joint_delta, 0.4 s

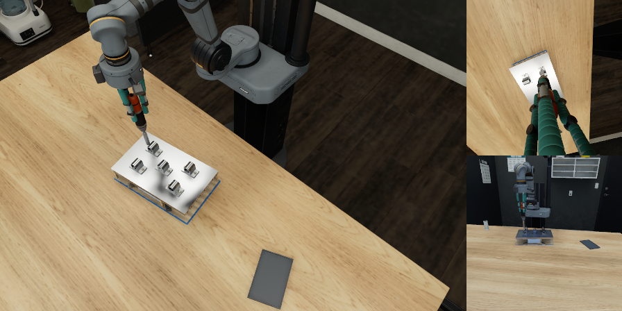R joints -5 8 7 95 -27 94 28, 521 1 256, 0 2 -100, -87 -50 -1, 33. Torso joints 666. Base. Camera 866 693 1080, -42 -38 -83, -67 74 0

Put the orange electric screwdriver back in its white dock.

R522494490460472566457467
